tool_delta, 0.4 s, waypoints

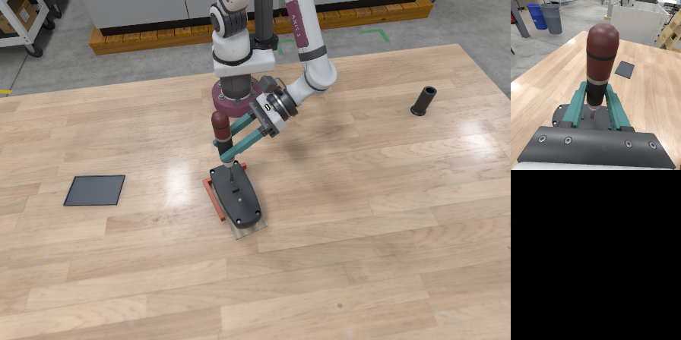R -86 482 380, -82 43 -39, -43 0 90, 34. Camera 697, -3 83 56, 100 3 0

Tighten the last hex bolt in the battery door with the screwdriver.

R500500501500500500466
